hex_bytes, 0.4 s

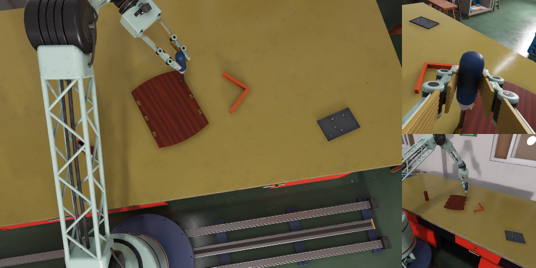R -85 1034 608, 66 47 -58, -66 0 -75, 35. Base. Camera 1235, -1 95 30, 100 1 0

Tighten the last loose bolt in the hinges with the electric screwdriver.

7F481C7FB800800800DA1800800800
